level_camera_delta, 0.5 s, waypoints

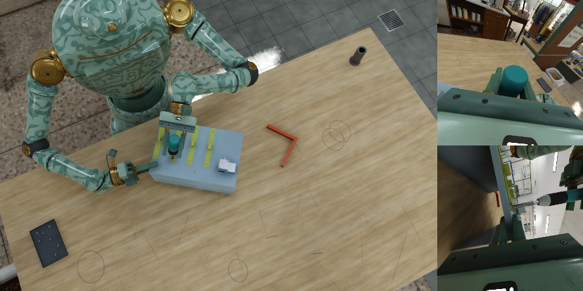R -230 1256 346, 96 -1 28, -1 -100 0, 12. L -145 1066 332, -18 32 -93, -98 -17 13, 34. Base. Camera 1384, 0 95 32, 100 0 0

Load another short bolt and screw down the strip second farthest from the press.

R501506500500500501488 L513502498500499507466 B500500500
